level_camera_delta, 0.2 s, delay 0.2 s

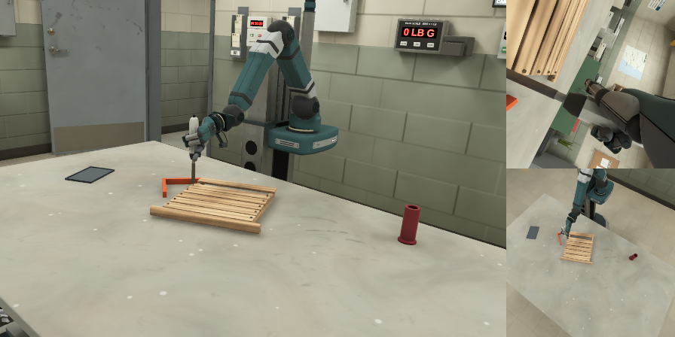R -215 341 1318, -92 33 -21, 19 -10 -98, 0, tips 65 96 79, 21 32 68, 4 34 58. Base. Camera 501, 2 29 96, 100 -6 0

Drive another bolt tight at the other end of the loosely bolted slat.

R501503500500500500500t499500501i501502495m501505496
